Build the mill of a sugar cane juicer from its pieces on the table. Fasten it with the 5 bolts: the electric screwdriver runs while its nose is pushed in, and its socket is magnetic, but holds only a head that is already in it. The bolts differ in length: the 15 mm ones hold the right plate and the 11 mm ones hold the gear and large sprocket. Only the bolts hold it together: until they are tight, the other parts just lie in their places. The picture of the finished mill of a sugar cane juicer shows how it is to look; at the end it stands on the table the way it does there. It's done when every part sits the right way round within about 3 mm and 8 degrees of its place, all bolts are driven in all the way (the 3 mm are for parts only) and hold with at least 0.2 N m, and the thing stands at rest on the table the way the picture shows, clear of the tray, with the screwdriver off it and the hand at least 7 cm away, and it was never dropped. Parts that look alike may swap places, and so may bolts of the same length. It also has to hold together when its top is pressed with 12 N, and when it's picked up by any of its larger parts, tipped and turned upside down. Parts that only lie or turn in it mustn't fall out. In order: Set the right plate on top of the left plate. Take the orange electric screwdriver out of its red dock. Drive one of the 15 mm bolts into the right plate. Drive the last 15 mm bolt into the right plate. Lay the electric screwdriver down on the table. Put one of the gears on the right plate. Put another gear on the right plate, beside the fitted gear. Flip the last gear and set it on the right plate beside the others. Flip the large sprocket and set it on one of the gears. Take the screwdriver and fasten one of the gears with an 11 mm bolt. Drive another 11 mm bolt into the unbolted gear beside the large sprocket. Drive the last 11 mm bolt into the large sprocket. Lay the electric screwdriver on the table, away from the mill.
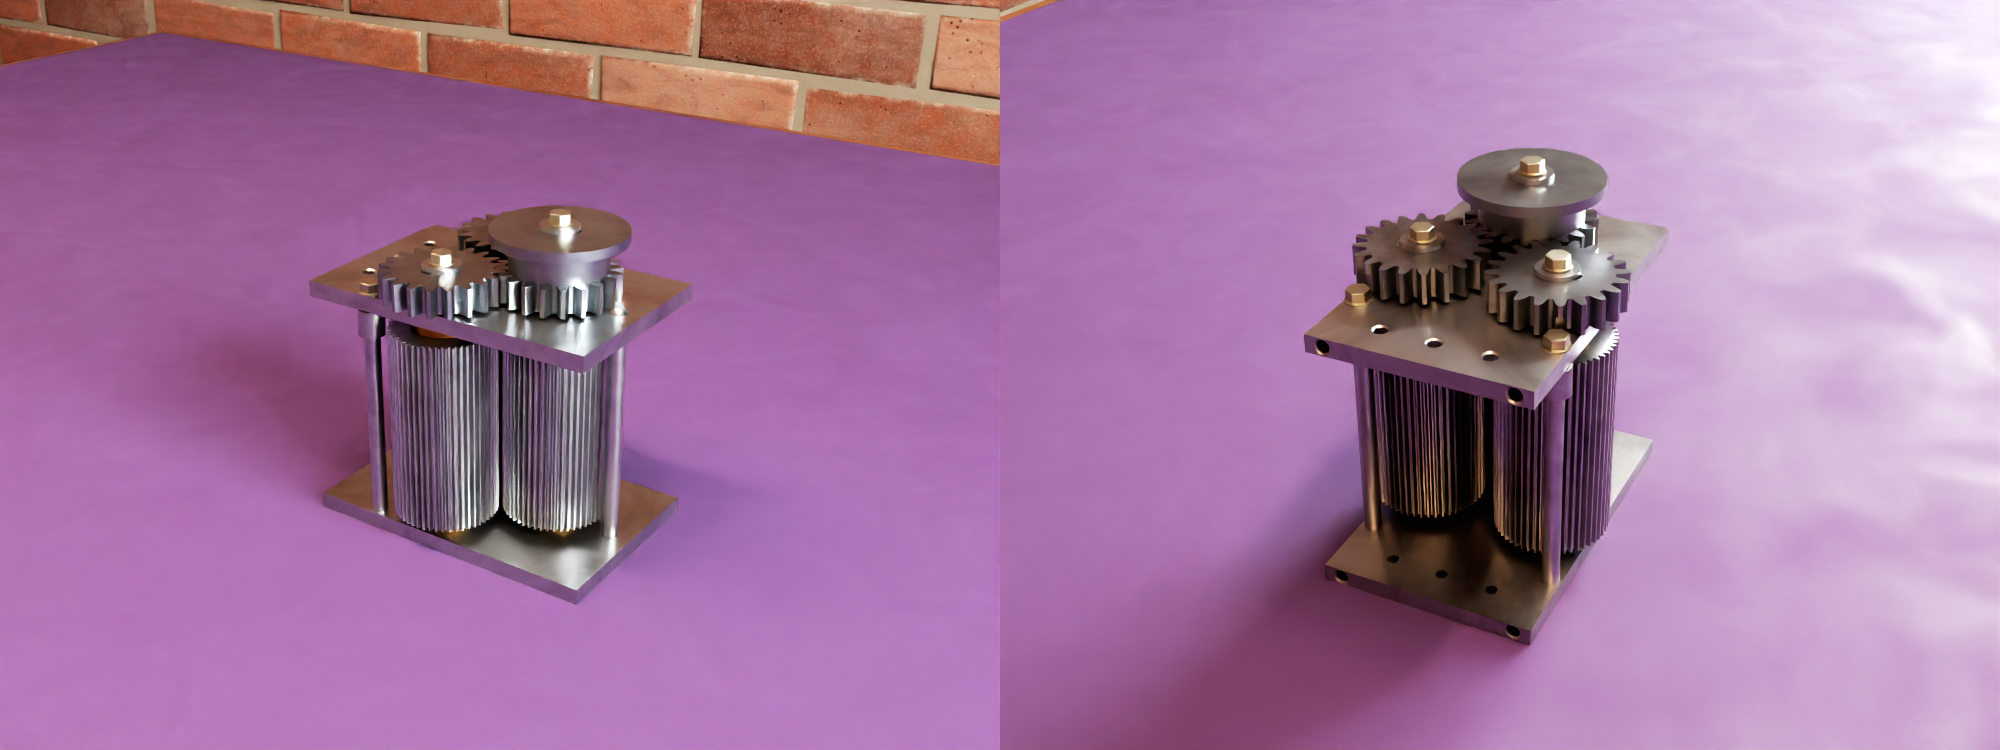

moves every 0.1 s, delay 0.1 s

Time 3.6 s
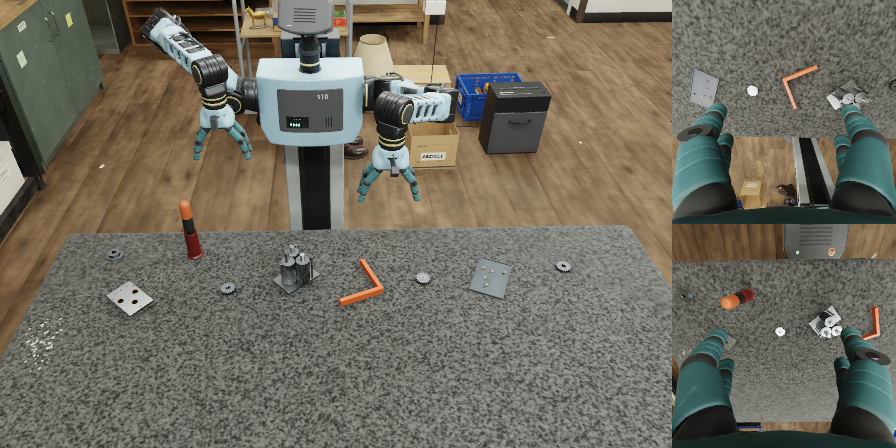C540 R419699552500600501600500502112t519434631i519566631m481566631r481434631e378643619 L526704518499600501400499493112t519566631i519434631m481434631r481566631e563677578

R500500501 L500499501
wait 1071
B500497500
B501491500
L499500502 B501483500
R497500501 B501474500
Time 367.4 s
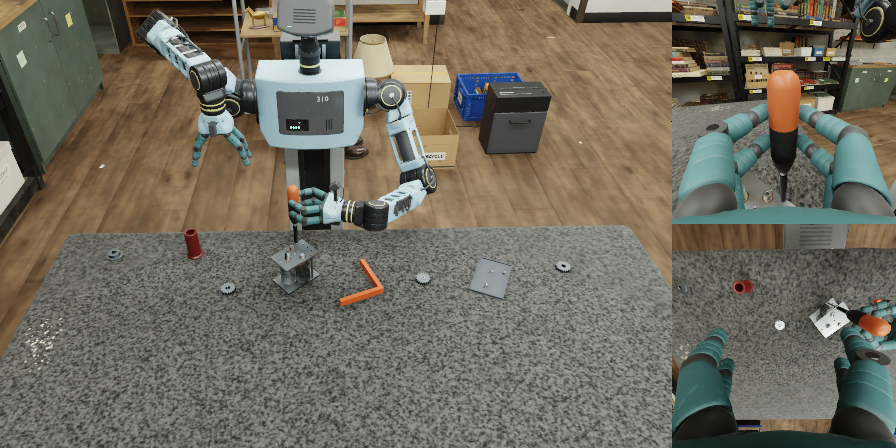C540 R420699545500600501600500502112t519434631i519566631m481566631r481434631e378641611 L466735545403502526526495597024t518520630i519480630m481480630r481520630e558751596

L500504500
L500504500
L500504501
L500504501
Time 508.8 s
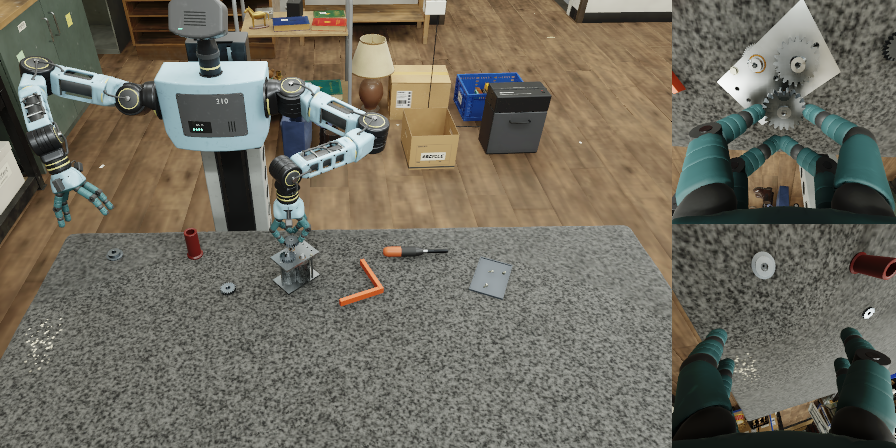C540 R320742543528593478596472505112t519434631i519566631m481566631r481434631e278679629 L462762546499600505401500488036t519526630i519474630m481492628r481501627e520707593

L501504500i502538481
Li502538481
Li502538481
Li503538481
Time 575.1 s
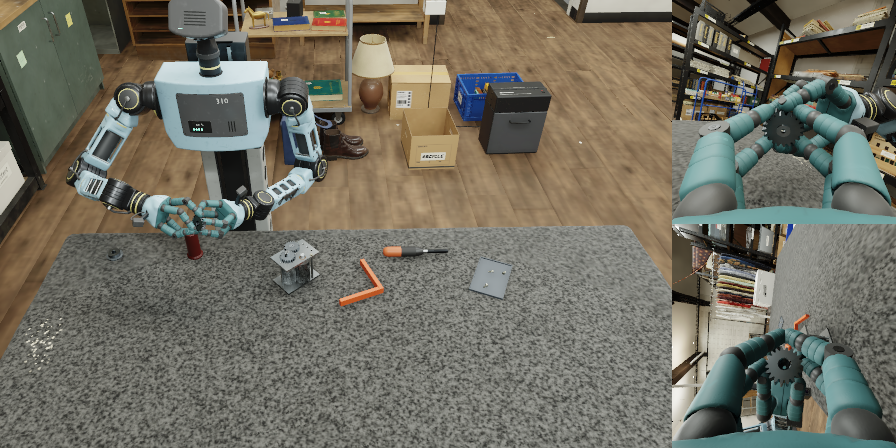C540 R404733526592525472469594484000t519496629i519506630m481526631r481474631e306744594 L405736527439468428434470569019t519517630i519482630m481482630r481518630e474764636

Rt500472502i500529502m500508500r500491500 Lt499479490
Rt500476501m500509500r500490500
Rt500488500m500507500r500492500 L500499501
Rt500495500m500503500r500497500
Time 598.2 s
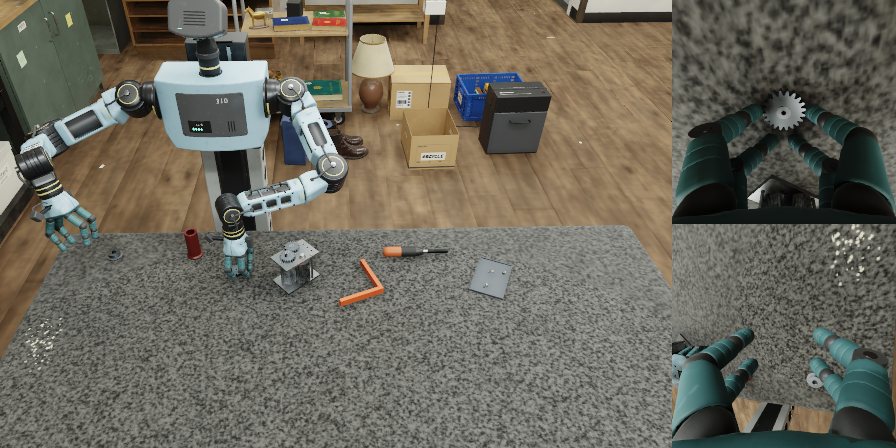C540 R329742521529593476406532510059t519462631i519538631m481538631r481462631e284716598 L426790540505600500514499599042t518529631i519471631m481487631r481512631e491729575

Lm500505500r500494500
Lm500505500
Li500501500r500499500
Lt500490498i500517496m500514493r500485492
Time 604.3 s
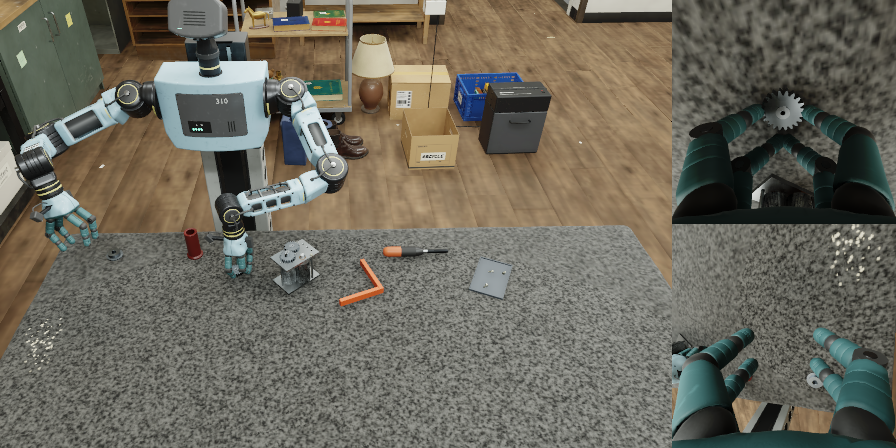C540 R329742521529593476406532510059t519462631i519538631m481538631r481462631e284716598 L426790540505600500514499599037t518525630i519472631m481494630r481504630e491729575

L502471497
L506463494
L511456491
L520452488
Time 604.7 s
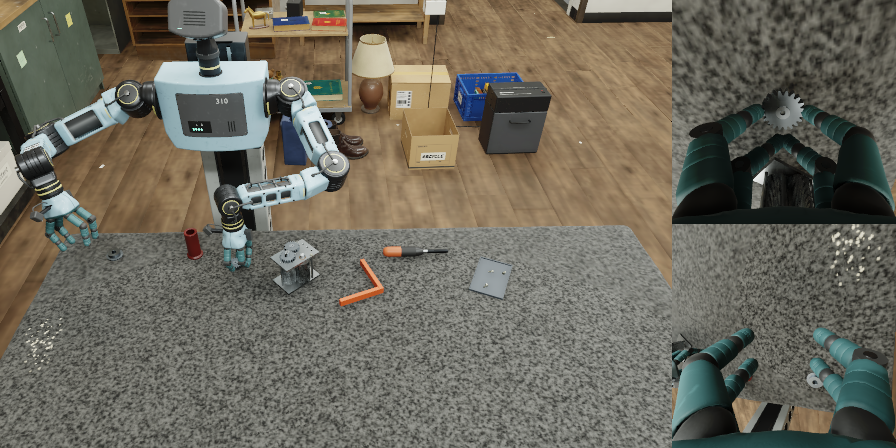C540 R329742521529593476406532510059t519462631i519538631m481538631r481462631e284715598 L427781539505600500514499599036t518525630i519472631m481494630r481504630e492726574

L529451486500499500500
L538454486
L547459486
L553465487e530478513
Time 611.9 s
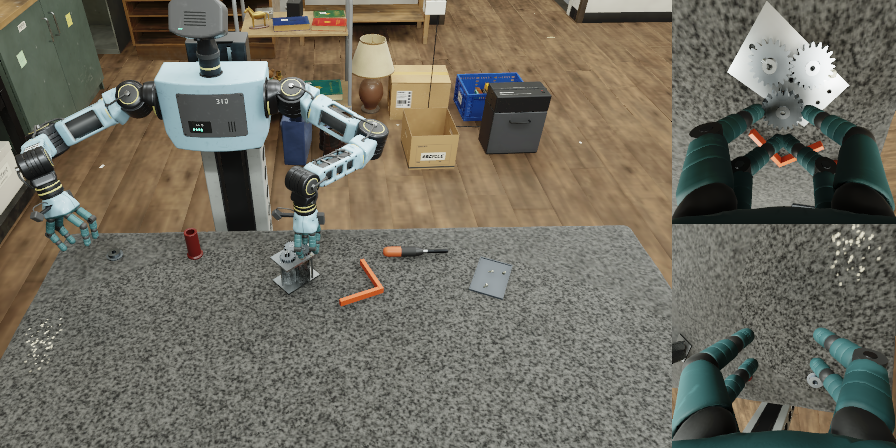C540 R329742521529593476406532510059t519462631i519538631m481538631r481462631e284716598 L477762530505600500512499599036t518525630i519473631m481494630r481504630e519712593

L501504501i499540481
L501504501i499540481
L501503501i498540481
Li498540481
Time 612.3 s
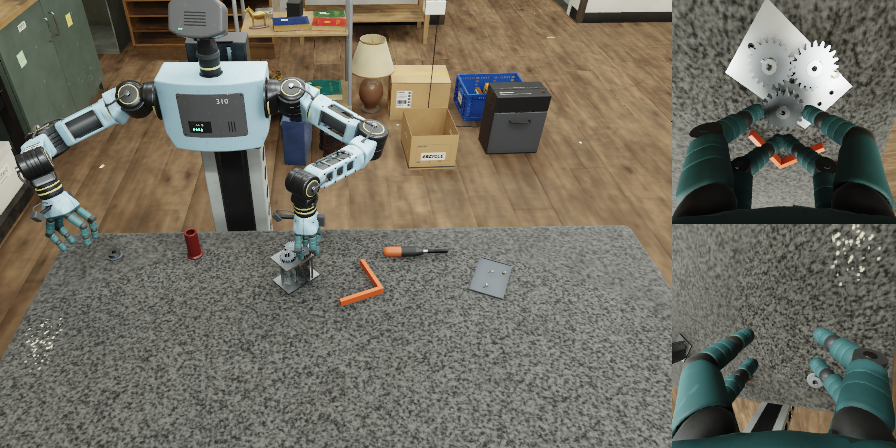C540 R329742521529593476406532510059t519462631i519538631m481538631r481462631e284716598 L477763530505600500512499599036t518525630i519473631m481494630r481504630e519712593

Lt501477492i498540481
Li498540481
Li498539481
Lt500477492i498539481
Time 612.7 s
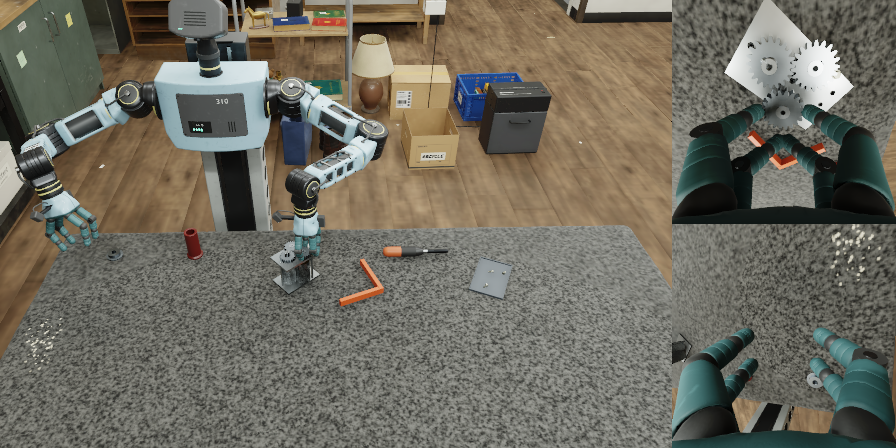C540 R329742521529593476406532510059t519462631i519538631m481538631r481462631e284716598 L477764530505600500512499599036t519525630i519473631m481494630r481504630e519712593

Li499539481
Li499539481
Li499539481
Li499539481
Li499540481
Li499540481
Li499539481
Li499539481
Li499539481
Li499539481
Li499539481
Li499539481
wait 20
Li501540481
Li501540481
Li501540481
Li501540481
Li501539481
Li501539481
Li501539481
Li501540481
Lt499477492i501540481
Li501540481
Li501539481
Li501539481
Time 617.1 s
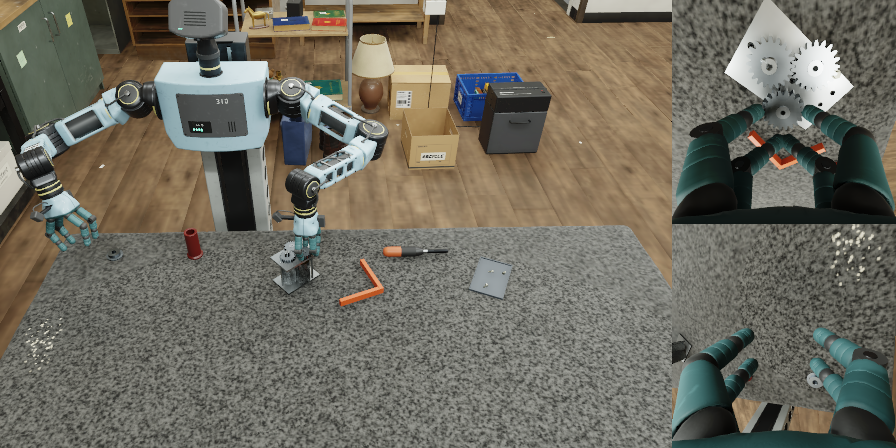C540 R329742521529593476406532510059t519462631i519538631m481538631r481462631e284716598 L477764530505600500512499599036t518525630i519473631m481494630r481504630e519712593

Li501539481
Li501539481
Li501540481
Li501540481
Li501539481
L500499501500500498500i501539481
L500498501500500495500i501539481
L499498501500500493500i501540481
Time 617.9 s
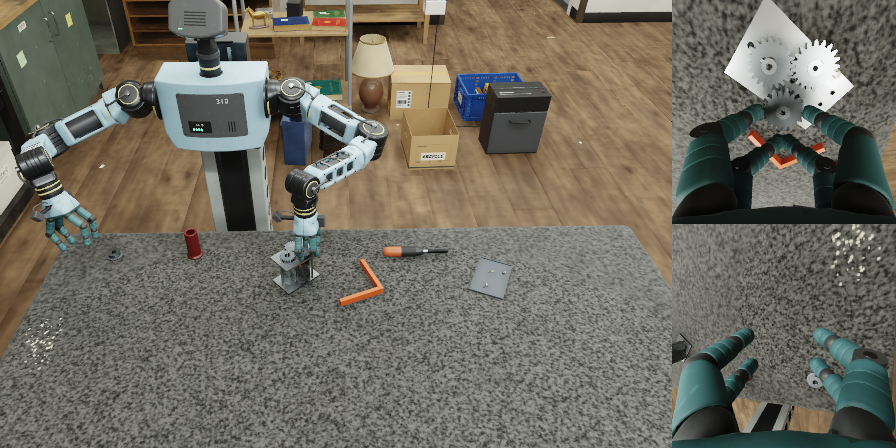C540 R329742521529593476406532510059t519462631i519538631m481538631r481462631e284716598 L477764530506600500512499599036t518525630i519473631m481494630r481504630e519712593

L499498501501500493500i501540481
L498499501i501539481
L498500501i501539481
L498500501i501539481
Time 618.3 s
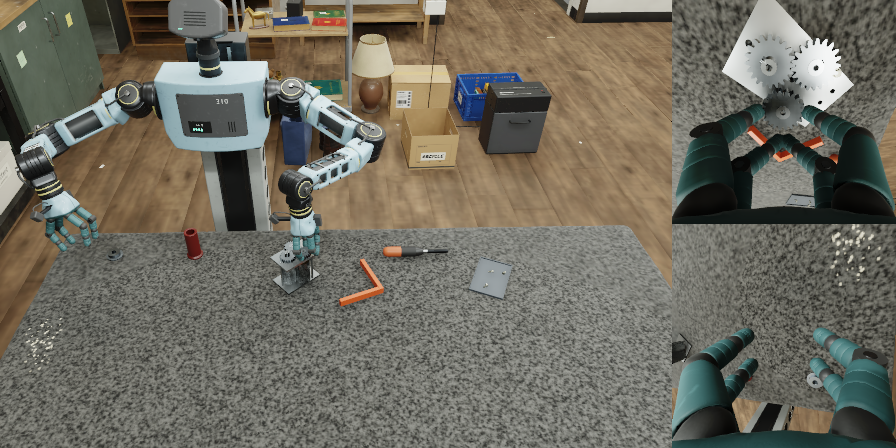C540 R329742521529593476406532510059t519462631i519538631m481538631r481462631e284716598 L477763530513599501511498599036t518525630i519473631m481494630r481504630e517713590

L498500501500501501500i501539481
L499501501499501503500i501539481
L500502501499500505500i501540481
L501502502499500506500i501539481
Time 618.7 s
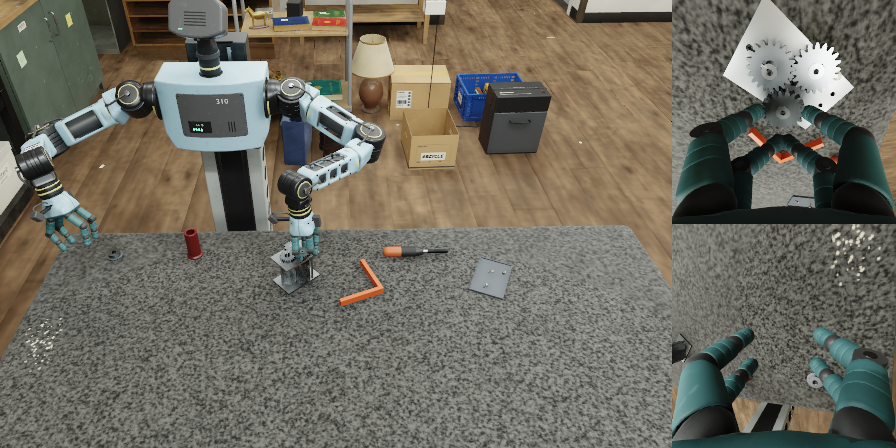C540 R329742521529593476406532510059t519462631i519538631m481538631r481462631e284716598 L476764530512599501512498599036t518525630i519473631m481494630r481504630e517713590

L501503502499500505500i501539481
R500499501 L501503502i501539481
L501504501500500502500i501540481
L500505501i501539481
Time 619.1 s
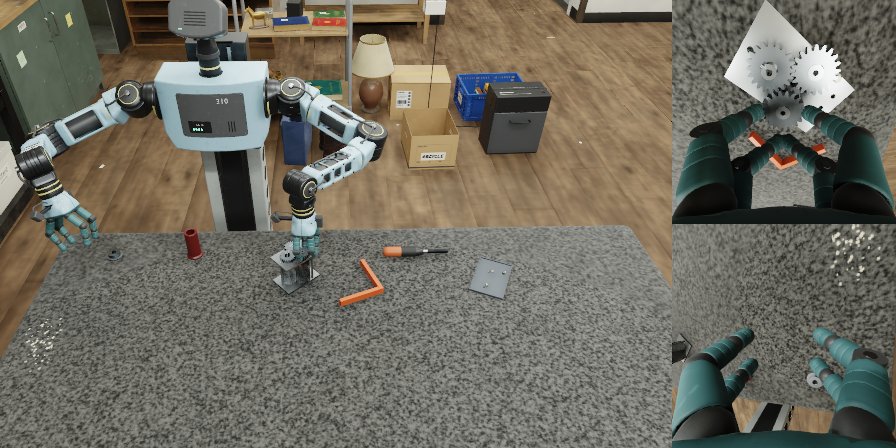C540 R329742521529593476406532510059t519462631i519538631m481538631r481462631e284716598 L476764530506600499512500599036t518525630i519473631m481494630r481504630e518713592

L500506500i501539481
L500499500i501539481
L501499501i501539481
Lt501477492i501539481
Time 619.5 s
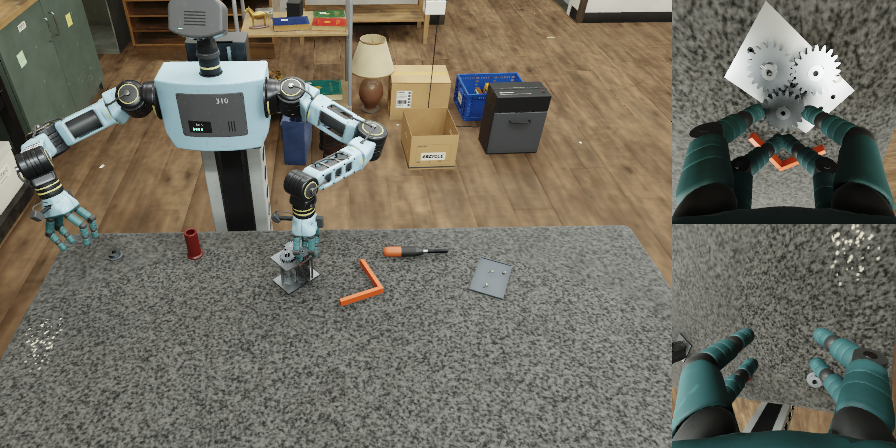C540 R329742521529593476406532510059t519462631i519538631m481538631r481462631e284716598 L476764530505600500512499599036t518525630i519473631m481494630r481504630e518713592

Li501539481
L500500501
hold
Li501539481
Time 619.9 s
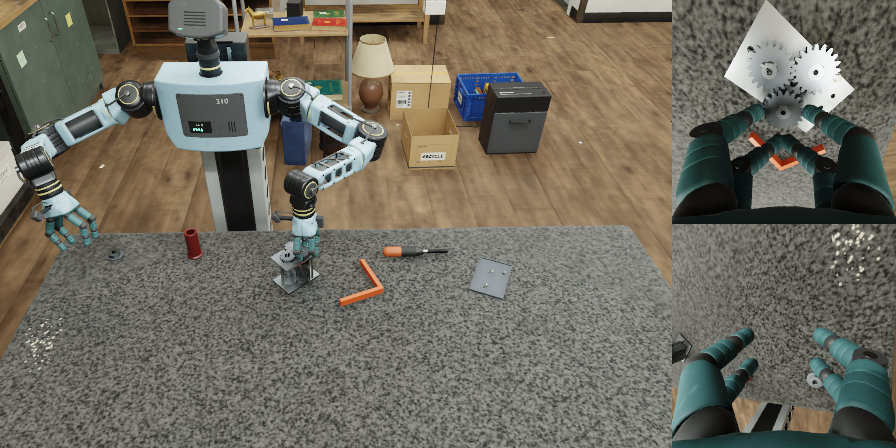C540 R329742521529593476406532510059t519462631i519538631m481538631r481462631e284716598 L476764530505600500512499599036t519525630i519473631m481494630r481504630e518713592

Li501539481
Li501539481
Li501539481
Li501539481
Li501539481
Li501539481
Li501539481
Li501539481
Li501539481
Li501539481
Li501539481
Li501539481
Li501539481
Li501539481
Li501539481
Li501539481
Li501539481
Li501539481
Li501539481
Li501539481
Li501539481
Li501539481
Li502539481
Li502539481
Li502539481
Li502539481
Li502539481
Li502539481
Li502539481
Li502539481
Li502539481
Li502539481
Li502539481
Li502539481
Li502539481
Li502539481
Li502539481
Li502539481
Li502539481
Li502539481
Li502539481
Li502539481
Li502539481
Li502539481
Li502539481
Li502539481
L501499501i502539481
L501498501i502539481
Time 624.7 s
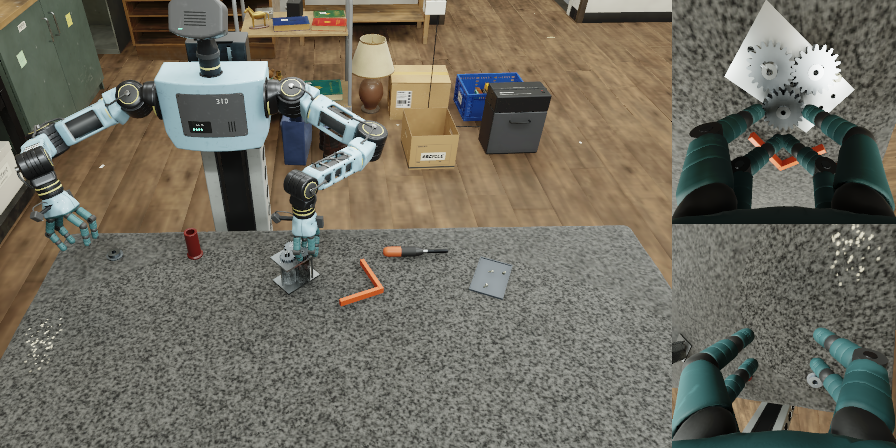C540 R329742521529593476406532510059t519462631i519538631m481538631r481462631e284716598 L476764530505600500512499599036t519525630i519473631m481494630r481504630e518713592

L501497501i503539481
Li503539481
L500497502i503539481
Li503539481
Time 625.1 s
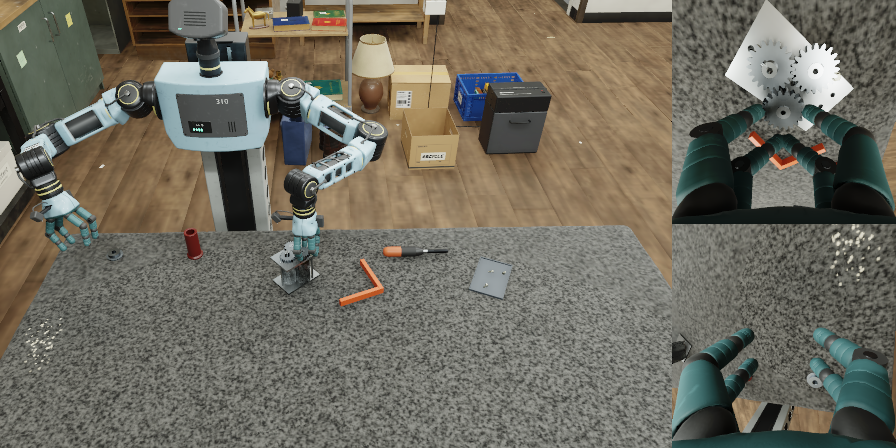C540 R329742521529593476406532510059t519462631i519538631m481538631r481462631e284716598 L476764530506600500512499599036t519525630i519473631m481494630r481504630e518713592

L500498501i503539481
Li503539481
Li503539481
Li503539481
Li503539481
Li503539481
Li503539481
Li503539481
Li503539481
Li503539481
Li503539481
Li503539481
Li503539481
Li503539481
Li503539481
Li503539481
Li503539481
Li503539481
Li504539481
Li504539481
Li504539481
Li504539481
Li504539481
Li504539481
Li504539481
Li504539481
Li504539481
Li504539481
Li504539481
Li504539481
Li504539481
Li504539481
Li504539481
Li504539481
Li504539481
Li504539481
Li504539481
Li504539481
Li504539481
Li504539481
Li505539481
Li505539481
Li505539481
Li505539481
Li505539481
Lt499476491i505539481
Li505539481
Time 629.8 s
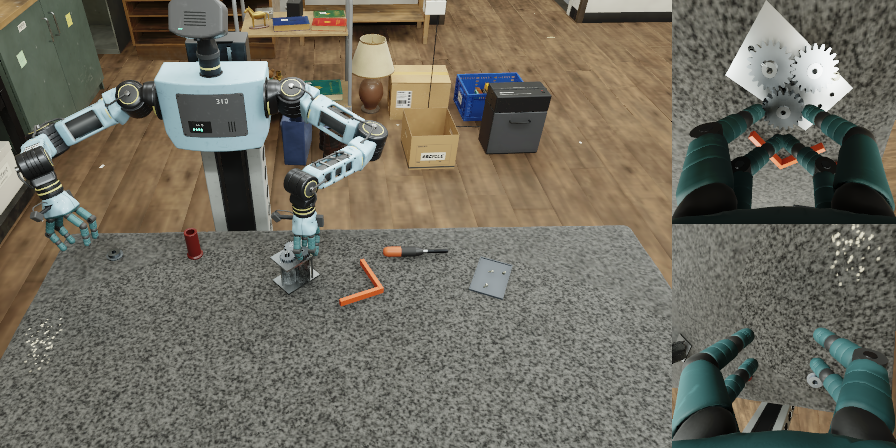C540 R329742521529593476406532510059t519462631i519538631m481538631r481462631e284716598 L476763530506600500512499599036t519525630i519473631m481494630r481504630e518713592

Li505539481
Li505539481
Li505539481
Lt501477492i505539481
Li505539481
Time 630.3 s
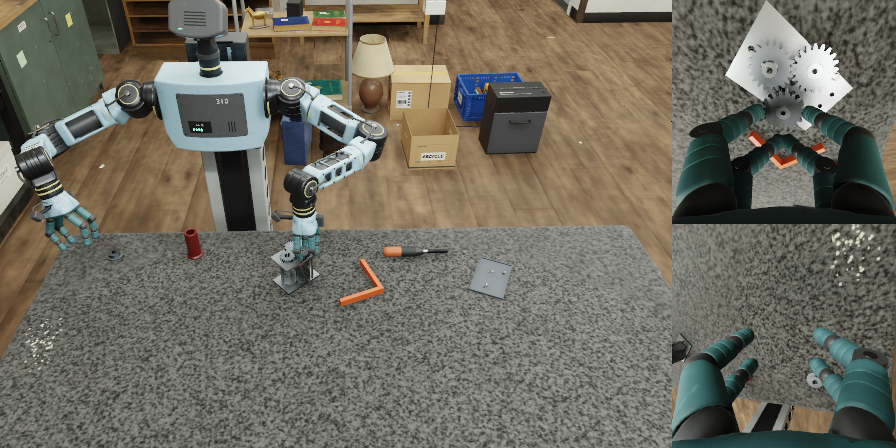C540 R329742521529593476406532510059t519462631i519538631m481538631r481462631e284716598 L476763530506600500512499599036t518525630i519473631m481494630r481504630e518713592

L501500501i505539481
L502500501i505539481
L503499502i505539481
Li505539481
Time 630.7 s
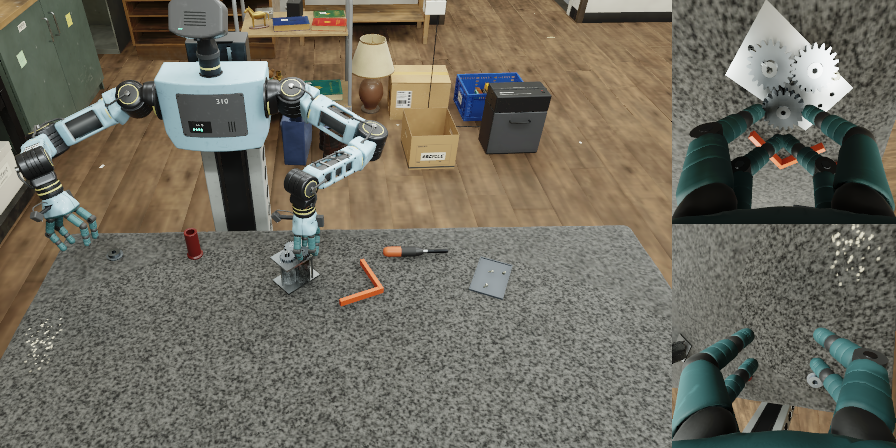C540 R329742521529593476406532510059t519462631i519538631m481538631r481462631e284716598 L477763530506600500512499599036t519525630i519473631m481494630r481504630e518713592

Li505539481
Li505539481
Li505539481
Li505539481
Li505539481
Li505539481
Li505539481
Li505539481
Li505539481
Li505539481
Li505539481
Li505539481
Li505539481
Li505539481
Li505539481
Li505539481
Li505539481
Li505539481
Li505539481
Li505539481
Li505539481
Li505539481
Li505539481
Li505539481
Li505539481
Li505539481
Li505539481
Li505539481
Li505539481
Li505539481
Li505539481
Li505539481
Li505539481
Li505539481
Li505539481
Li505539481
Li505539481
Li505539481
Li505539481
Li505539481
Li505539481
Li505539481
Li505539481
Li506539481
Li506539481
Li506539481
Li506539481
Li506539481
L500499500500500498500i506539481
L499499500500500496500i506539481
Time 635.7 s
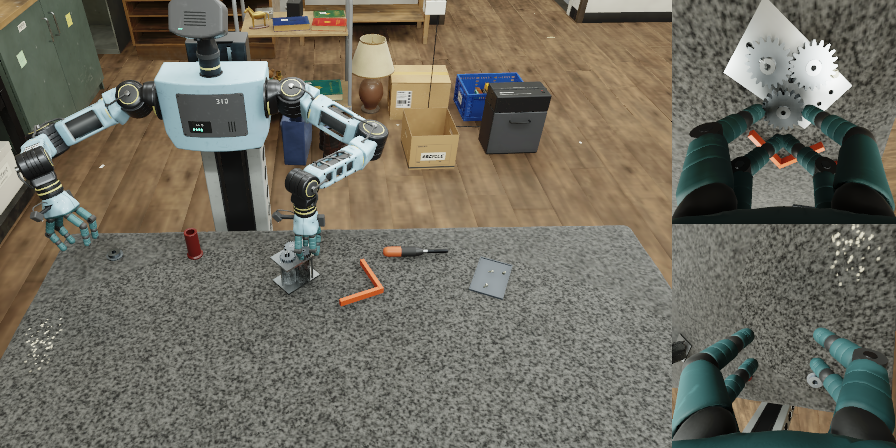C540 R329742521529593476406532510059t519462631i519538631m481538631r481462631e284716598 L477763530506600500512499599036t519525630i519473631m481494630r481504630e519712593

L498499500501500494500i506539481
L498499500501500493500i506539481
L498500500i506539481
L498500501500500497500i506539481
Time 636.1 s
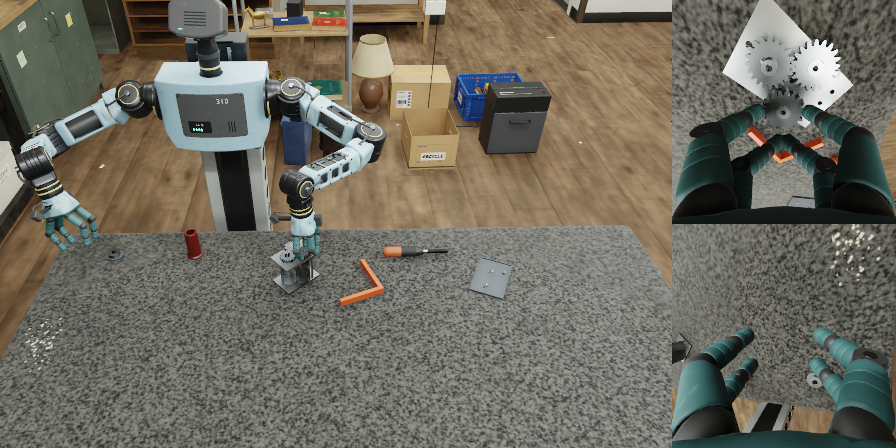C540 R329742521529593476406532510059t519462631i519538631m481538631r481462631e284716598 L477763530513599501512497599036t519525630i519473631m481494630r481504630e517713590

L498500501i506539481
L499500501499499501500i506539481
L499500500499499503500i506539481
L500501500499499504500i506539481
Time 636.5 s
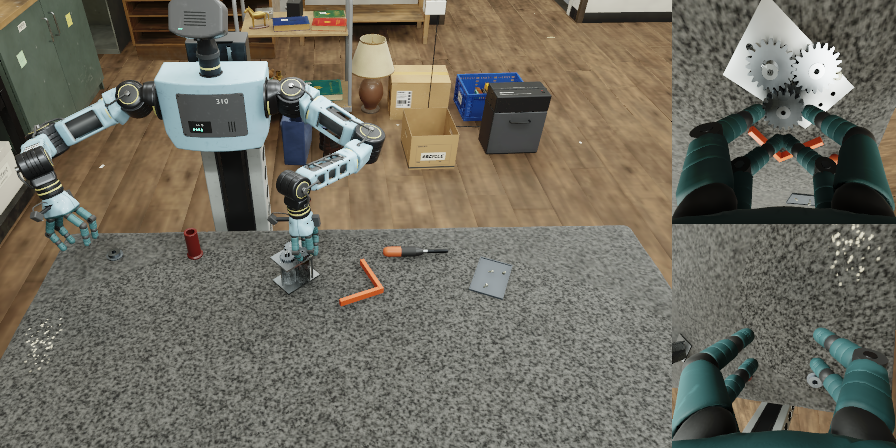C540 R329742521529593476406532510059t519462631i519538631m481538631r481462631e284716598 L476763530513599501511498599036t519525630i519473631m481494630r481504630e516713589

L500501501500500505500i506539481
L501502501500500505500i506539481
L501503502500500504500i506539481
L501504502i506539481
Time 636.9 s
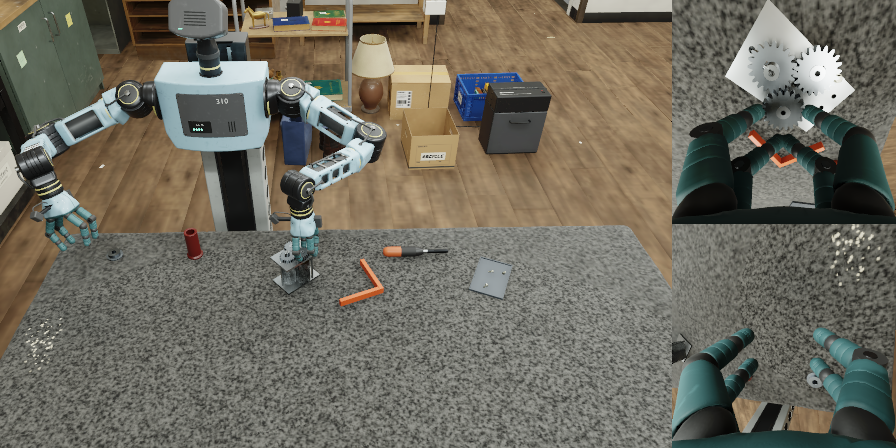C540 R329742521529593476406532510059t519462631i519538631m481538631r481462631e284716598 L476764530508600501511499599036t519525630i519473631m481494630r481504630e517713591

L501505502i506539481
L500506501i506539481
L500499501i506539481
Li506539481
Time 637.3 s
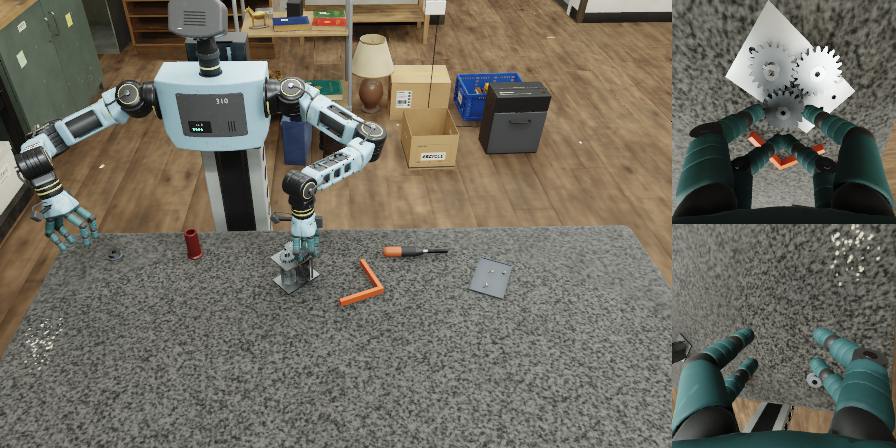C540 R329742521529593476406532510059t519462631i519538631m481538631r481462631e284716598 L476764530506600500511499599036t518525630i519473631m481494630r481504630e518713592

Li506539481
Li506539481
L500500501i506539481
Li506539481
Li506539481
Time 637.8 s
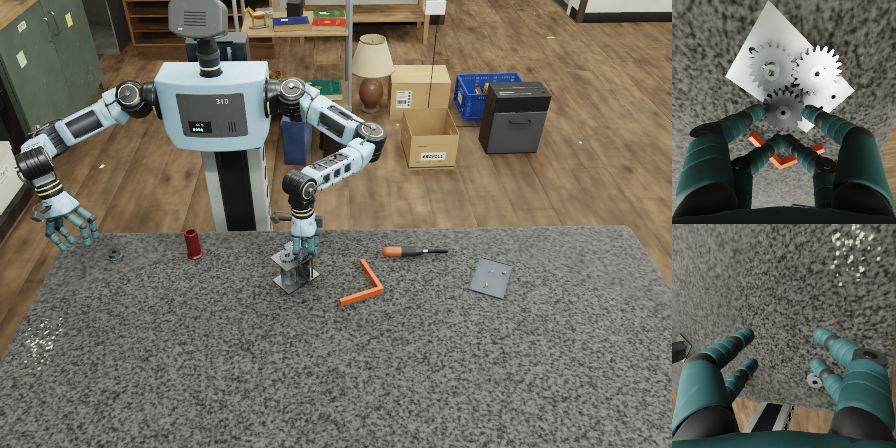C540 R329742521529593476406532510059t519462631i519538631m481538631r481462631e284716598 L476764530507600501511499599036t519525630i519473631m481494630r481504630e518713591

Li506539481
Li506539481
Li506539481
Li506539481
Li506539481
Li506539481
Li506539481
Li506539481
Li506539481
Li506539481
Li506539481
Li506539481
Li506539481
Li506539481
Li506539481
Li506539481
Li506539481
Li506539481
Li506539481
Li506539481
Li506539481
Li506539481
Li506539481
Li506539481
Li507539481
Li507539481
Lt499476491i507539481
Li507539481
Li507539481
Li507539481
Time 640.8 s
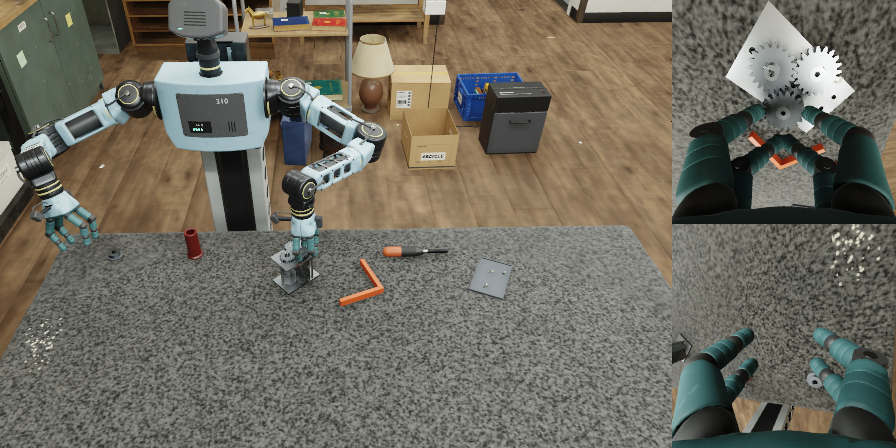C540 R329742521529593476406532510059t519462631i519538631m481538631r481462631e284716598 L476764530507600501511499599036t517525630i519473631m481494630r481504630e518713591

L501500501i506539481
Li506539481
Li506539481
Li506539481
Li506539481
Li506539481
Li506539481
Li506539481
Li506539481
Li506539481
Li506539481
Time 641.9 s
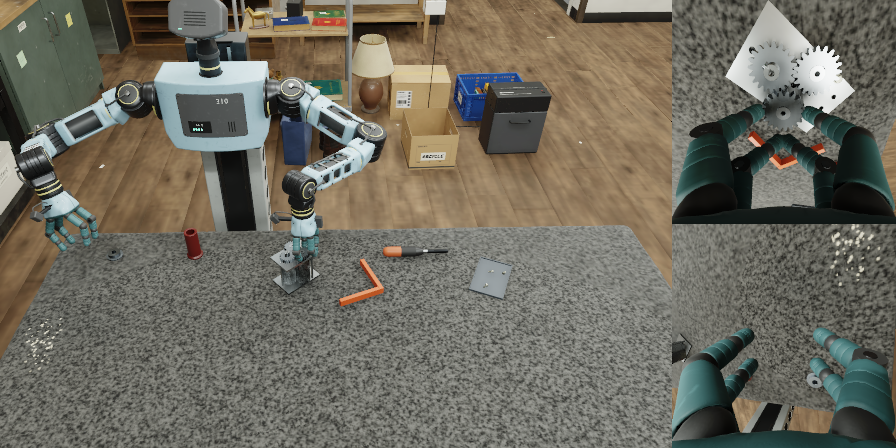C540 R329742521529593476406532510059t519462631i519538631m481538631r481462631e284716598 L476764530507600501511499599036t517525630i519473631m481494630r481504630e518713591

Lt501477491i505539481
Li505539481
Li505539481
Li505539481
Li505539481
L500500501i505539481
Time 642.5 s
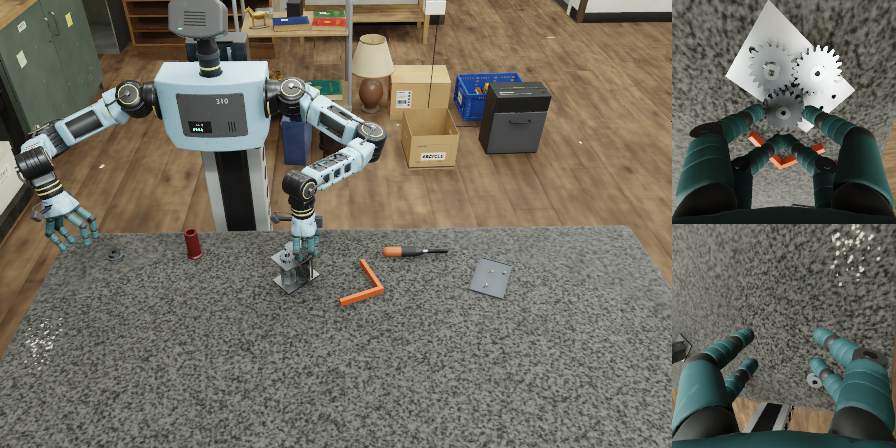C540 R329742521529593476406532510059t519462631i519538631m481538631r481462631e284716598 L476764530507600500511499599036t518525630i519473631m481494630r481504630e518713591

Li505539481
L499499501i505539481
Li505539481
L499498501i505539481
L500498501i505539481
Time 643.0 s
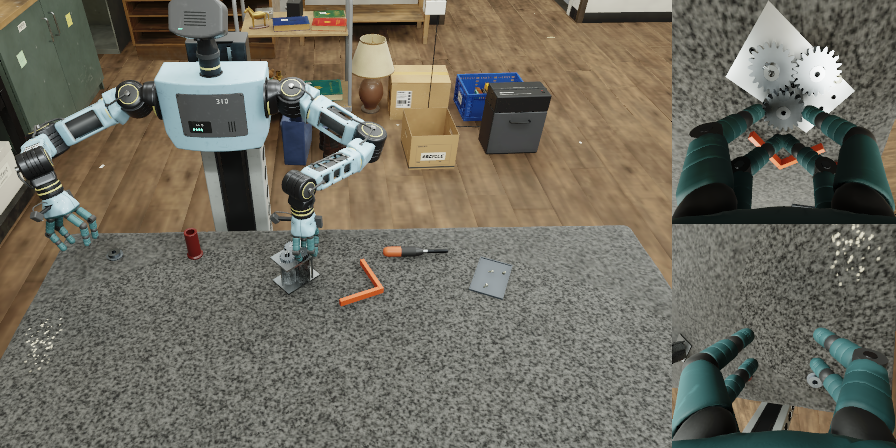C540 R329742521529593476406532510059t519462631i519538631m481538631r481462631e284716598 L476764530507600501511499599036t518525630i519473631m481494630r481504630e518713591

Li505539481
Li505539481
Li505539481
Li505539481
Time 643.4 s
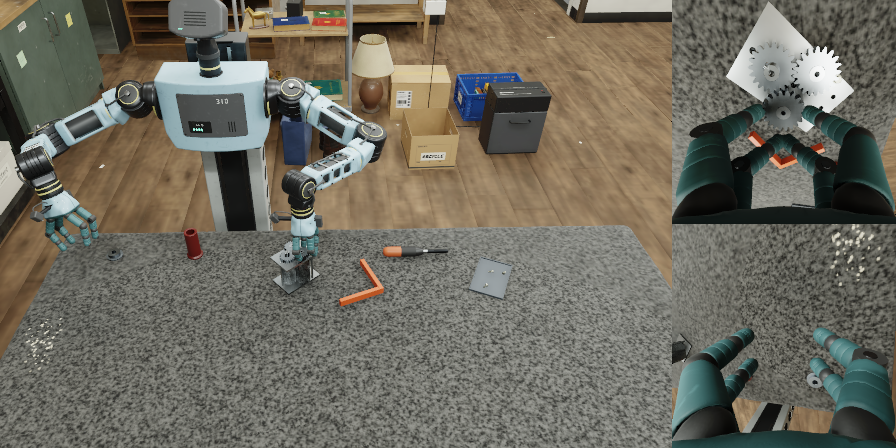C540 R329742521529593476406532510059t519462631i519538631m481538631r481462631e284716598 L476764530507600500511499599036t518525630i519473631m481494630r481504630e518713591

Li505539481
Li505539481
Li505539481
Li505539481
Li505539481
Li505539481
Li505539481
Li505539481
Li504539481
Li504539481
Li504539481
Li504539481
Li504539481
Li504539481
Li504539481
Li504539481
Li504539481
Li504539481
Li504539481
Li504539481
Li504539481
Li504539481
Li504539481
Li504539481
Li504539481
Li504539481
Li504539481
Li504539481
Li504539481
Li504539481
Li504539481
Li504539481
Li504539481
Li504539481
Li504539481
Li504539481
Li504539481
Li503539481
Li503539481
Li503539481
Li503539481
Li503539481
Li503539481
Li503539481
L501499502499500501500i503539481
L502499502499499502500i503539481
L503499503499498503500i503539481
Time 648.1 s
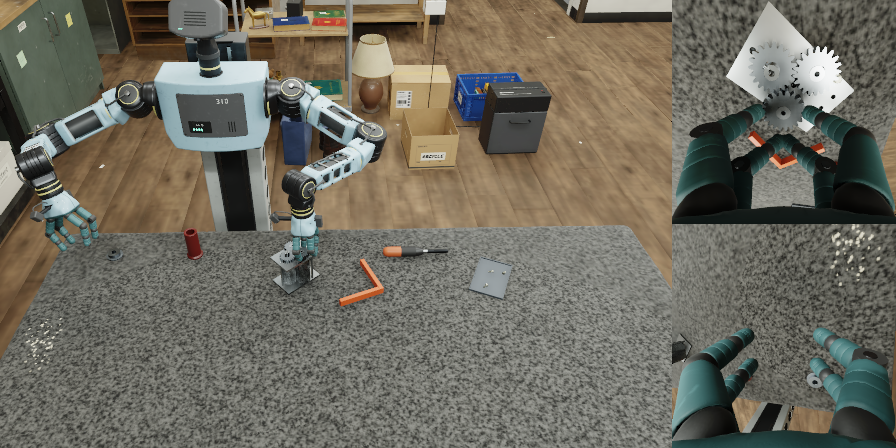C540 R329742521529593476406532510059t519462631i519538631m481538631r481462631e284716598 L476764530507600500511499599036t518525630i519473631m481494630r481504630e518713591

L504499503499497504500i503539481
L504499503i503539481
Li503539481
L501499502500499501500i503539481
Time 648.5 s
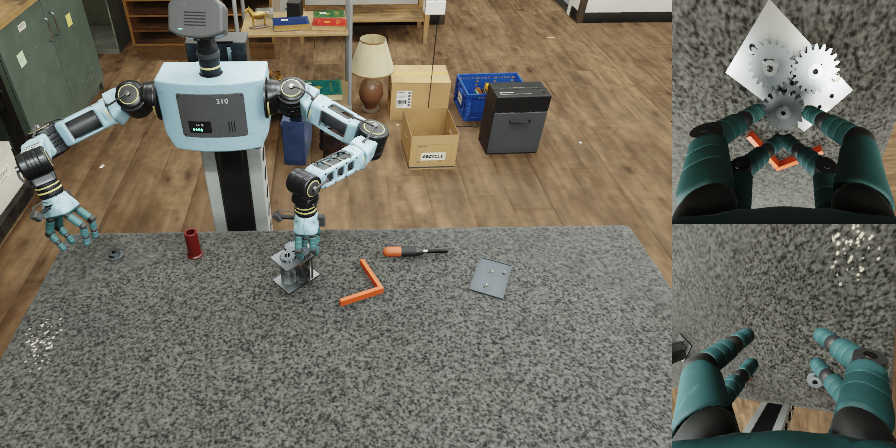C540 R329742521529593476406532510059t519462631i519538631m481538631r481462631e284716598 L477764530503600499508501600036t518525630i519473631m481494630r481504630e519713594

Li503539481
Li503539481
L500499501i503539481
Li503539481
Li503539481
Li503539481
Li503539481
Li503539481
Li503539481
Li503539481
Li503539481
Li503539481
Li503539481
Li503539481
Li503539481
Li503539481
Li503539481
Li502539481
Li502539481
Li502539481
Li502539481
Li502539481
Li502539481
Li502539481
Li502539481
Li502539481
Li502539481
Li502539481
Li502539481
Li502539481
Li502539481
Li502539481
Li502539481
Li502539481
Li502539481
Li502539481
Li502539481
Li502539481
Li502539481
Li502539481
Li502539481
Li502539481
Li502539481
Li502539481
Li502539481
L500499501500500497500i502539481
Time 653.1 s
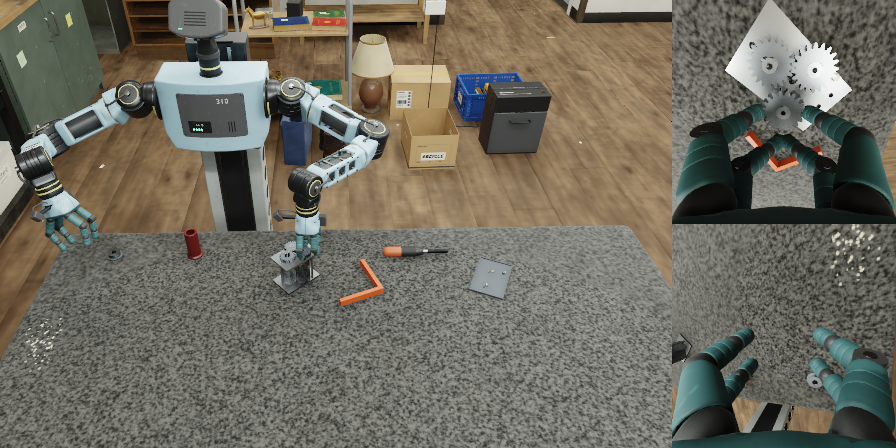C540 R329742521529593476406532510059t519462631i519538631m481538631r481462631e284716598 L477764531502600499508500600036t518525630i519473631m481494630r481504630e520713594

L500498500500500495500i502539481
L499499500501500493500i502539481
L499500500501500493500i502539481
L498501501501501495500i502539481
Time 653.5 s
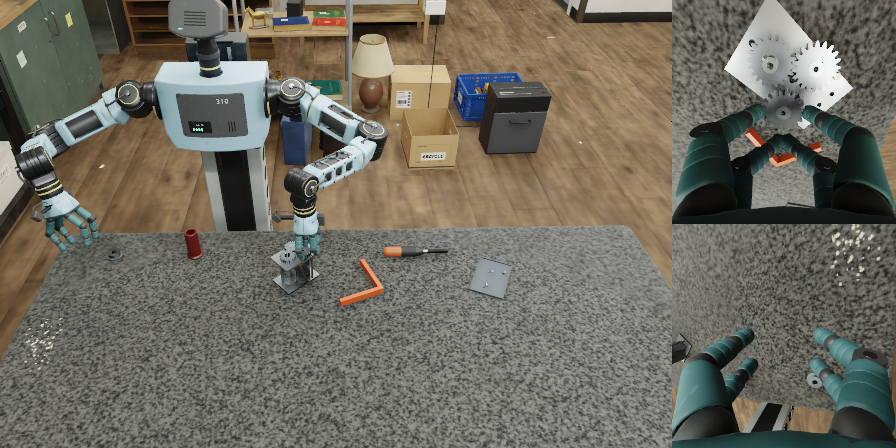C540 R329742521529593476406532510059t519462631i519538631m481538631r481462631e284716598 L477763530508600500507499600036t518525630i519473631m481494630r481504630e519713593

L498500501i501539481
L498500501500502500500i501539481
L498500501499502502500i501539481
L499501501499501504500i501539481
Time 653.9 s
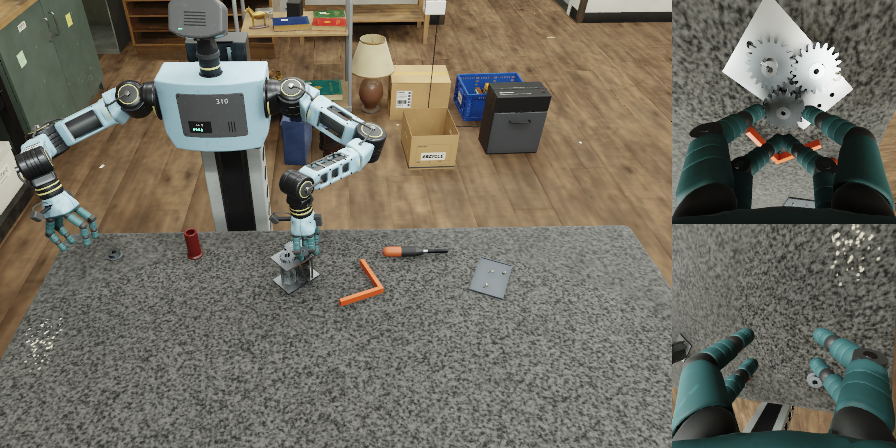C540 R329742521529593476406532510059t519462631i519538631m481538631r481462631e284716598 L477764530511599500509499600036t518525630i519473631m481494630r481504630e517713591

L500502501499500505500i501539481
L501502501500500505500i501539481
L501503501500500505500i501539481
L501503501i501539481
